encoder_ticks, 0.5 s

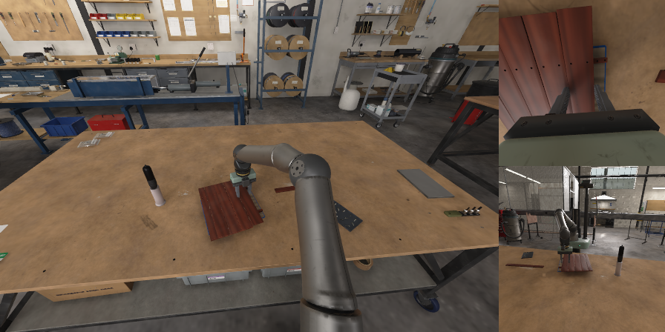R joints 12 57 40 71 -37 67 15, 670 109 810, -2 -1 -100, 27 -96 0, 47. Torso joints 429. Base. Camera 19 142 1456, 80 -7 -60, -9 -100 0
2180,2702,2506,2850,1631,2805,2221,47,429,0,0,2048

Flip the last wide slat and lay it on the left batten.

2182,2708,2518,2848,1615,2812,2227,61,428,0,0,2048
